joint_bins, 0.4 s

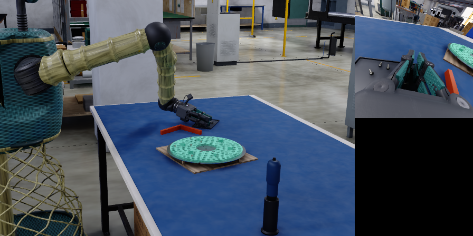R joints 112 18 36 105 -131 -98 -34, 827 -239 33, 60 -75 -26, -78 -62 0, 10. Torso joints 501. Base. Camera -30 -2162 646, 33 90 -27, 94 -35 0

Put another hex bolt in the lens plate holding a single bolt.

127 128 127 128 128 128 129 23 128 128 128 128
